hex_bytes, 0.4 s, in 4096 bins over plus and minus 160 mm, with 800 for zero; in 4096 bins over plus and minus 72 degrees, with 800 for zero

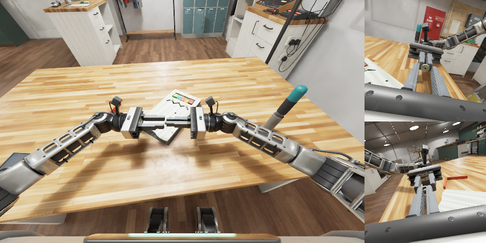R -44 339 283, -100 0 1, 1 0 100, 7. L -75 340 282, 100 0 0, 0 0 -100, 25. Base. Head 0 50. Camera 473, 0 77 64, 100 0 0

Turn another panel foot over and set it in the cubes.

800800800800800800FFF80780182F800800800C4C800800800800800
